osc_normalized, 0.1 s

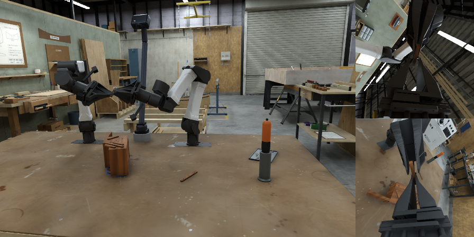R 302 -28 304, -18 89 -42, 49 45 75, 5. L 283 -13 307, 18 -89 41, 50 44 75, 21. Camera 1331 450 419, -96 -17 -21, -17 99 -3

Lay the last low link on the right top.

[0.000, 0.000, 0.000, 0.000, 0.000, 0.000, 1.00, 0.000, -0.001, 0.002, 0.000, 0.000, 0.000, 0.85]
